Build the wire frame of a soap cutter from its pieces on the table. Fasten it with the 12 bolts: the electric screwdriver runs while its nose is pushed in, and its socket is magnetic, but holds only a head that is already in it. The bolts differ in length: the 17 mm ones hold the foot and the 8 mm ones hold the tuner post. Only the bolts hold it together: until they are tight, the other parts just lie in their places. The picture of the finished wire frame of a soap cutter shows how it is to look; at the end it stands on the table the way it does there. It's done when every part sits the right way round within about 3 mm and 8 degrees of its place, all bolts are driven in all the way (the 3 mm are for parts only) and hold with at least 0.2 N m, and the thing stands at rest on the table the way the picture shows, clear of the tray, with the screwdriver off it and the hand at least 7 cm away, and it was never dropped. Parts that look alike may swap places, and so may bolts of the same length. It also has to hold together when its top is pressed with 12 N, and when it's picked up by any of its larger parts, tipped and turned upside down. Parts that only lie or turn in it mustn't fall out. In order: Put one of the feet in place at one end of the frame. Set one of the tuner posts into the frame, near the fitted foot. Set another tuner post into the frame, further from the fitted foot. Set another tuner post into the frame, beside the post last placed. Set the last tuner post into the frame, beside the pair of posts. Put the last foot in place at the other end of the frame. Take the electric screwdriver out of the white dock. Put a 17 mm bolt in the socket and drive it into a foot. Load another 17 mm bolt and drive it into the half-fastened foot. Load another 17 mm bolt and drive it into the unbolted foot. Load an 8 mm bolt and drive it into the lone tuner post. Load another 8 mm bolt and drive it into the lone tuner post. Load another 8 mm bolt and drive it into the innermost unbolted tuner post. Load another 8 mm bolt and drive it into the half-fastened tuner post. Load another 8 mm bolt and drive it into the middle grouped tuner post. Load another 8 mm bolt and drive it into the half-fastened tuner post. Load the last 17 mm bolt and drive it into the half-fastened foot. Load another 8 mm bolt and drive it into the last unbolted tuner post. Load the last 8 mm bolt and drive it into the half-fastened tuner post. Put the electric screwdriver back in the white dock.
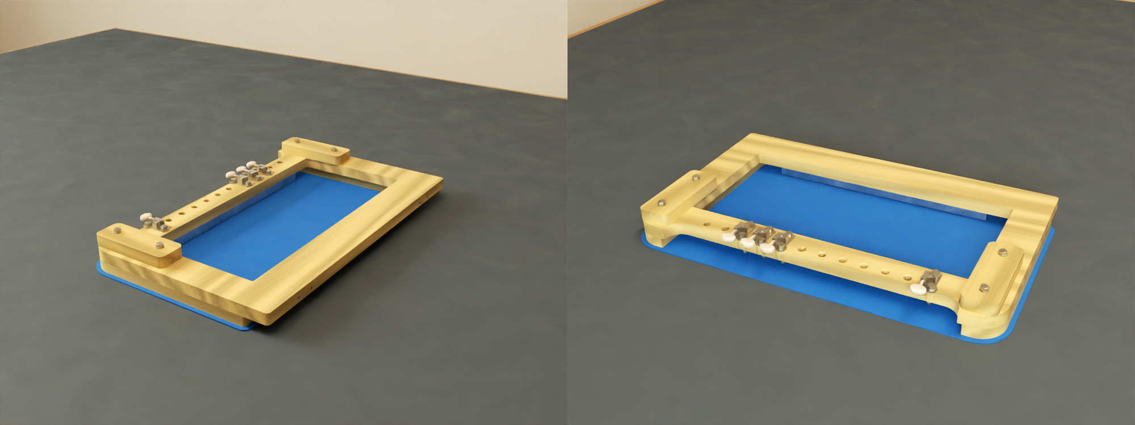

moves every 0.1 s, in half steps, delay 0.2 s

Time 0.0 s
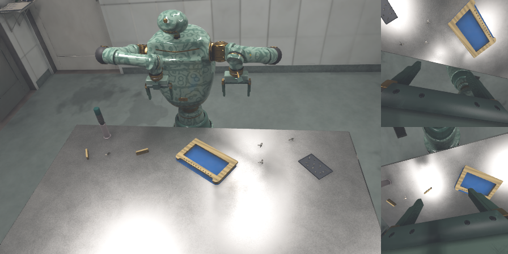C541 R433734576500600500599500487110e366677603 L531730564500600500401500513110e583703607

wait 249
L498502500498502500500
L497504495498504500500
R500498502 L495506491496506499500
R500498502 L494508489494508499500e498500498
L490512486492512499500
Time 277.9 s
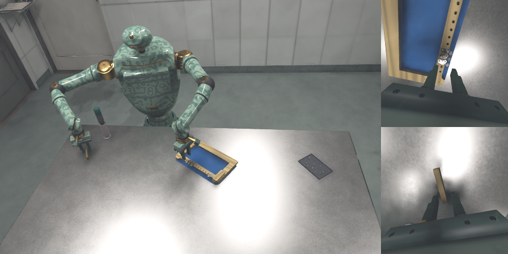C541 R306817569501600500405501468030e270738629 L460802532502600501435502424031e495729592

hold
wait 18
R500500500500500500470
hold
hold
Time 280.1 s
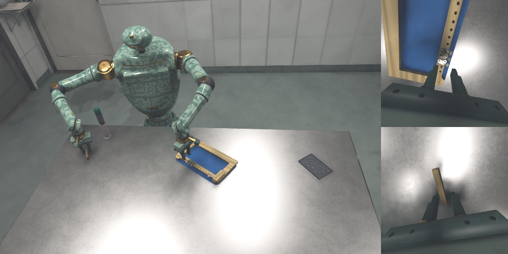C541 R306818569501600499405501468030e270739629 L460802532502600501435502424031e495729592

hold
hold
hold
hold
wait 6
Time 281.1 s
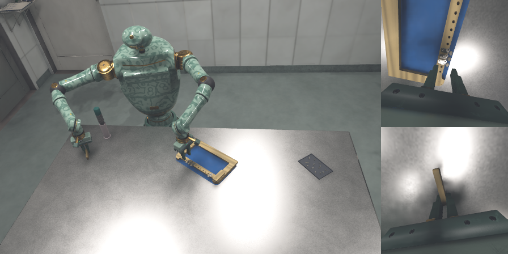C541 R306818569501600499405501468010e270739629 L460802532502600501435502424031e495729592

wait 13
R502496502 L496498501498502502515
R502490500 L487496506497502504500
R500478500 L469492513495504507500
R502466500 L450486518490506512500
R506456499 L429482524485510518500
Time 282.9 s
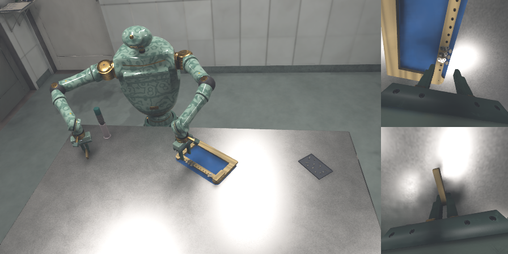C541 R306816569501600499405501468010e270738629 L457802533499600499434498425046e496729593

R514450498503498496500 L412480530480512521500
R531450497506496491500 L399480533480514525500
R550458494507494485500 L397476535478514525500
R573470488509492481500 L397472535476514524500
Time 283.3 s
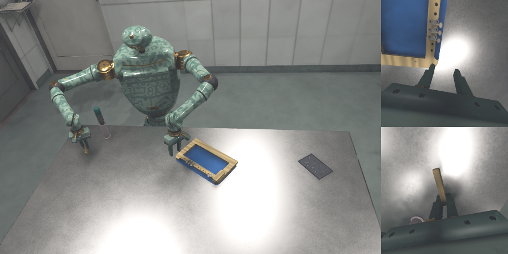C541 R308807568503600500405503468010e270737629 L442798538487598487430482431046e499729594

R594482484512490476500 L395472535475514526500
R609488482513488470500e530512440 L393474534473514526500
R613490483512488467500 L395474535474512524500
R613488483510488465500 L399476535474512524500
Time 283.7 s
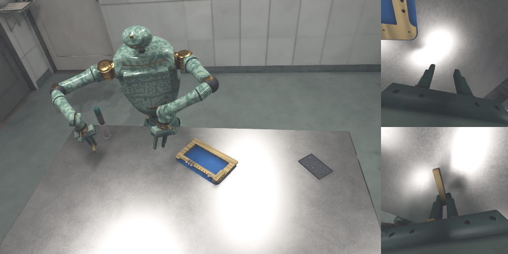C541 R326802566518598509410520462010e273738622 L419793545467590472429457444046e500731595

R615490481510488465500 L405474534474510522500
R617490479510488465500 L416480530477510518500
R617492481508488465500 L430488520481508515500
R609490482506490465500 L448496509488504510500
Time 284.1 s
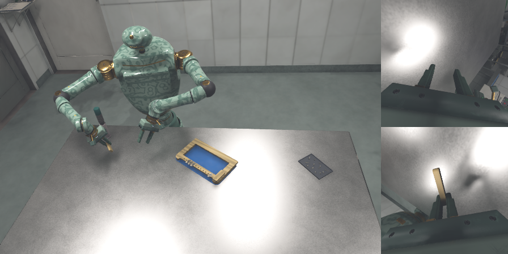C541 R350799562540590520421544457010e281742609 L398788552451577459433437460046e495736593

R598490482505492468500 L465502502493502505500
R582490484504494474500 L480508499
R563492488504496478500 L489508496e490502496
R542494493502498486500 L492506497
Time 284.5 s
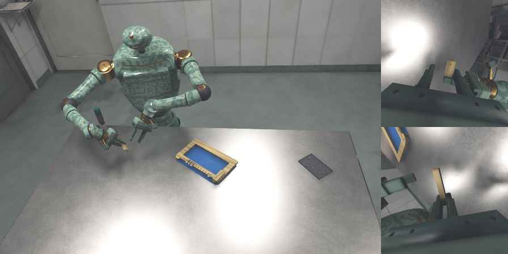C541 R373797558557577529438564455010e293749599 L387788554446571455436430468046e489740591

R523496498501498492500 L496502497
R508498499
L500498500500500502500
hold
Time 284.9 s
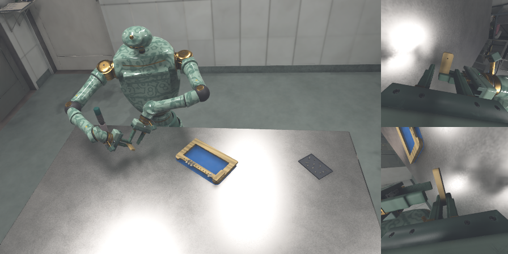C541 R380796557564570532445570455010e299753595 L386789553446571455436430468046e487741590

hold
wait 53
L498500502
L496502499
L494504497
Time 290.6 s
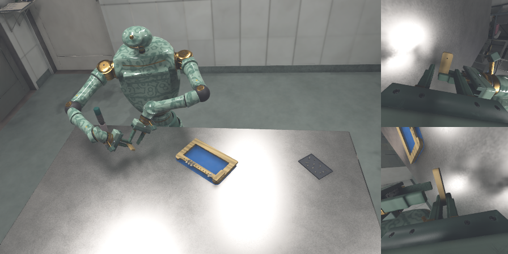C541 R380796557564570532445570455010e299753595 L386789553445570455437430468046e487741590

L492506497
L491510494
L489512492
L489510492
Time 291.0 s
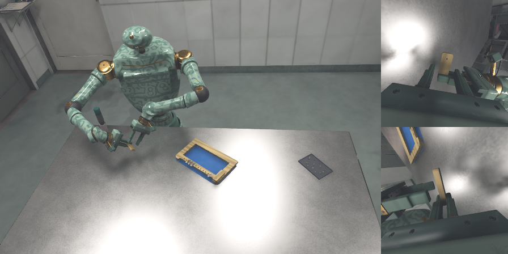C541 R380796557564570532445570455010e299753595 L385790552445570455437430468046e486742590

L491508494
L492508497
L494506497
hold
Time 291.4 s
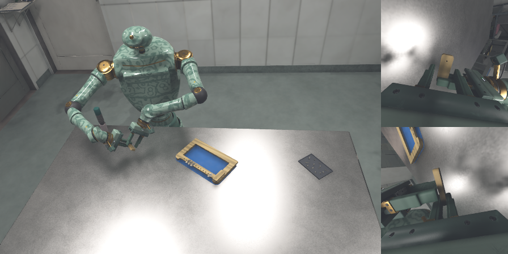C541 R380796557564570532445570455010e299753595 L382793550445570455437430468046e483744589

L500500500
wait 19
L500500500500500500460
L500500500500500500460
L500498502500500500460
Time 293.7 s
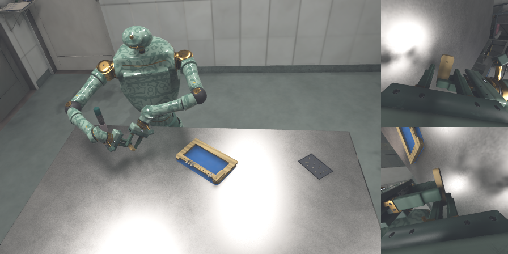C541 R380796557564570532445570455010e299753595 L382793549445570455437430468046e482744589

L500498502500500500490
L500498502500500500490
L500498502500500500490
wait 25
R502500500500500500516
hold
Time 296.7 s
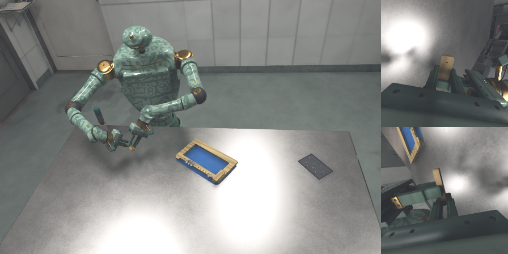C541 R380796557564570532445570455010e299753595 L382793549445570455437430468027e482744589

hold
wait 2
R498496502
R495496503 L502500500
R491494503 L503498496
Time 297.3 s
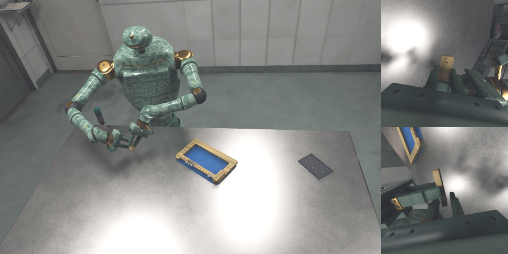C541 R380796557564570532445570455026e299753595 L382793549445570455437430468027e482744589

R489490504 L505498495
R485486506 L505498493
R478486508498500500500 L507498493502498500500
R474486508496498501500 L514498492506496501500
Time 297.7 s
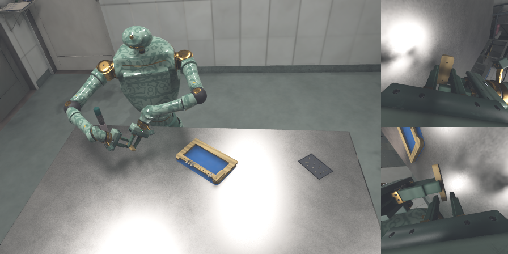C541 R378794557564570532445570455026e298752596 L383793548445570455437430468027e483744589

R472488509491492503500 L522500492510492502500
R470494511485486506500 L532504493516484503500
R467498513479480506500 L541506497524476502500
R463500512472474507500 L551508501530470501500
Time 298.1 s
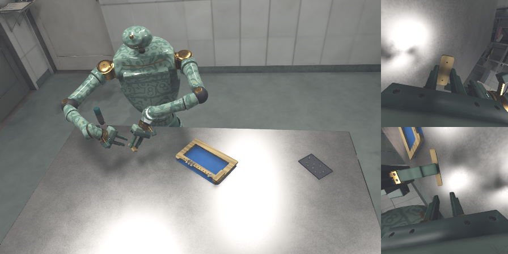C541 R373792559562573530446567449026e294750598 L386793547446572456439431461027e484744590

R461500514468470509500 L557510502534466502500
R461502514468466511500 L560510502536462502500
R461502514470464511500 L562510503536458502500
R460502511471462513500 L562510505535458500500
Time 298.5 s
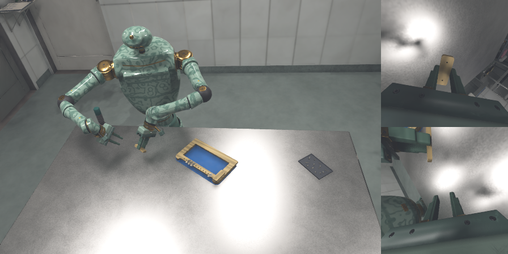C541 R365792561552582525455550426026e289746602 L397795546455581462453442433027e489743591

R460502511473462514500 L562508505533458497500
R460500511473462514500 L560508504531456497500
R457500513475462516500 L560508504531454497500
R457500513477460516500 L562506505529454495500
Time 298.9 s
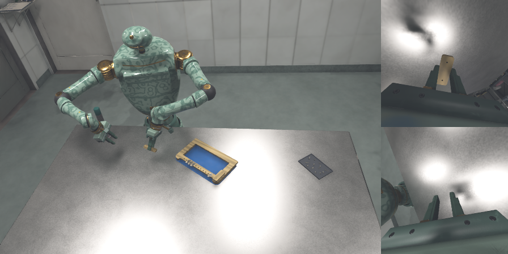C541 R356793564537591518475529408026e285741605 L411798547465589471479462410027e495742593

R460502511479460517500 L562506505527454495500
R460500511481460517500 L560508502525454494500
R461498512481458517500 L560510502524452492500
R461500512484460520500 L562508503522452490500
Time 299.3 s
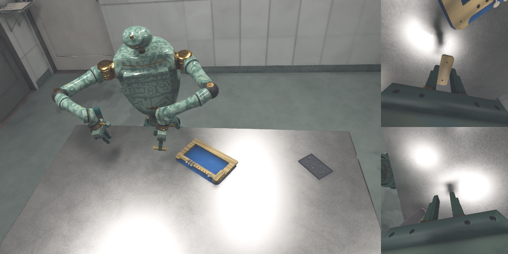C541 R347794566522597510502510401026e281737608 L424799548476595481512483402027e499741595

R461500512486462520500 L562506503522452490500
R468500511489468516500 L562508503520452487500
R474500510492474513500 L563510501518452487500
R481498505496482510500 L555510501515456486500
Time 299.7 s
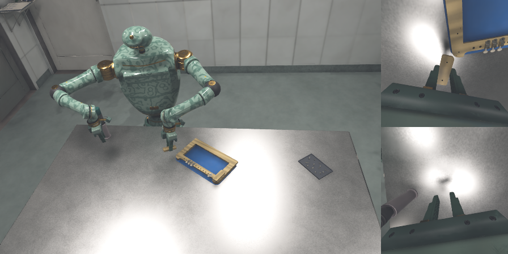C541 R338794569507600503530500405026e278734612 L438801548488599491546497411027e502740597

R489498502499490506500 L546512502510464488500
R496498501 L534518502508474491500
L522522502505482495500
L512524502503490496500
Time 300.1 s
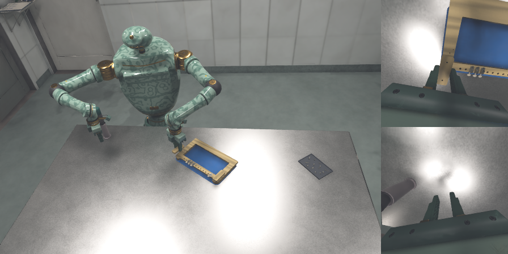C541 R335794569501600500541500409026e277733613 L449804548499600498571500429027e503739597

L504522503
R500500502 L500516502
L500510502
L500504500
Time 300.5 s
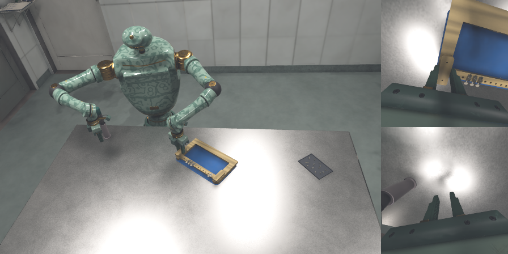C541 R335794569501600500541500409026e277733613 L451809549501600500575500434027e503741597

L500502500
hold
hold
hold
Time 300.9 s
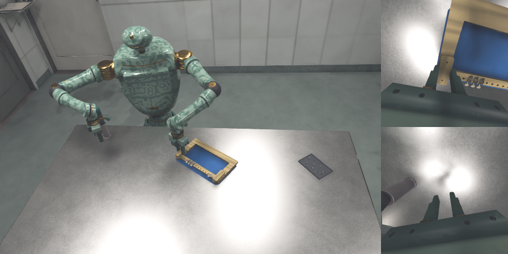C541 R335794570501600500541500409026e277733613 L451810549501600500575500434027e503742597

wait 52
L502504500
L502506502
L502504502
L502502502502500502500
L502502500
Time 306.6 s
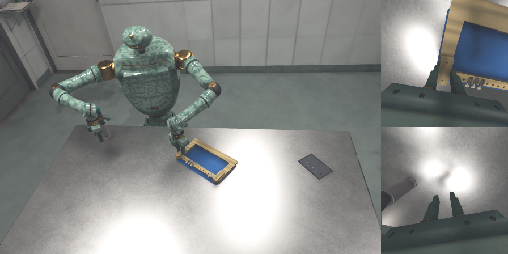C541 R335794570501600500541500409026e277733613 L451811549501600500575500434027e503742597

L500502498500500500500
L498502500
L496502501
hold
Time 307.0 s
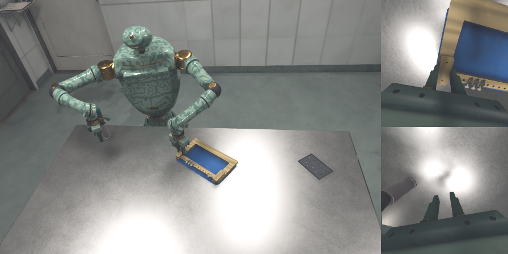C541 R335794570501600500541500409026e277733613 L452812548500600501575501434027e503743597

L497502504
L499502506
L501500506
L503502505
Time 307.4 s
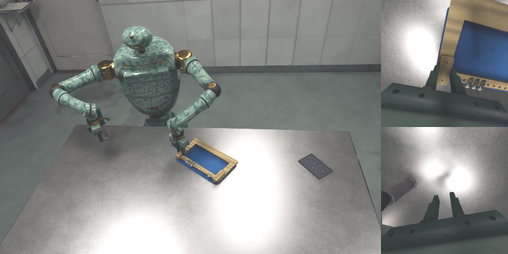C541 R335794570501600500541500409026e277733613 L451812548500600500575500433027e503743597

L502502500
hold
L498502498
L496502499
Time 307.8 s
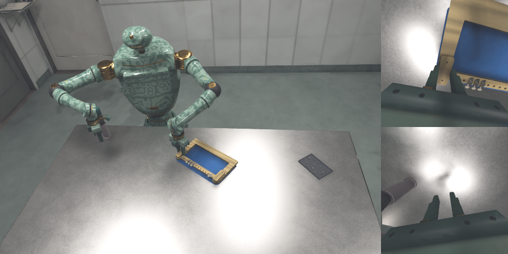C541 R335794570501600500541500409026e277733613 L451812548500600501575500434027e503743597

L496502501
L497502506
L499502508
L503502507
hold
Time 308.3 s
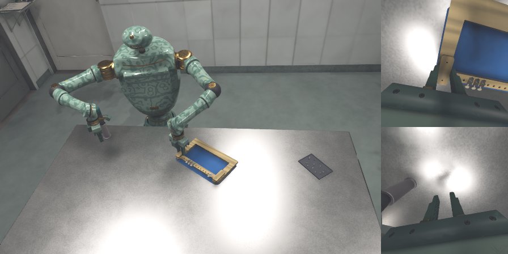C541 R335794570501600500541500409026e277733613 L451812548500600500575500434027e503743597

hold
L501502504
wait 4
L501502504e501484496
hold
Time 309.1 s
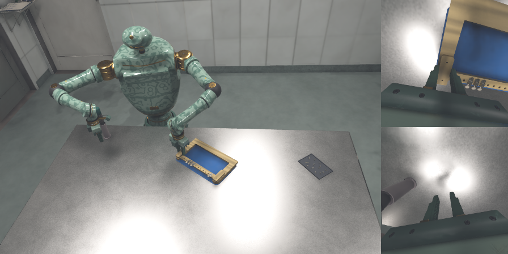C541 R335794570501600500541500409026e277733613 L451812548500600500575500433027e503743598

hold
hold
hold
hold
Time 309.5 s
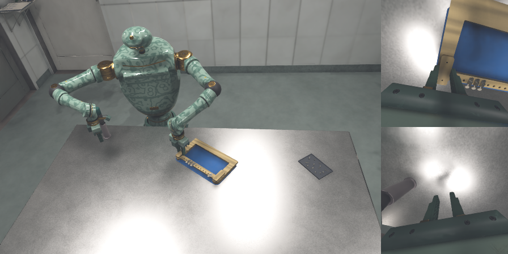C541 R335794570501600500541500409026e277733613 L451812548500600500575500434027e503741597

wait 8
L501502504500500500515
L501502504500500500508
hold
L500492500
L500482502
L500472502
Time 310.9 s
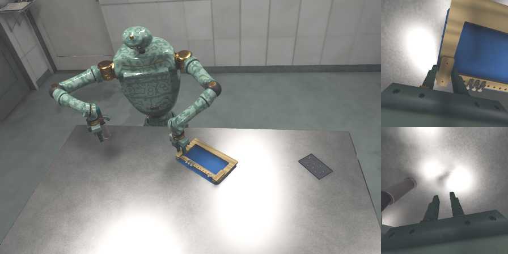C541 R335794570501600500541500409026e277733613 L452813549500600500575500434035e503741597

L500464500
L500460500
L498460502
L498472502
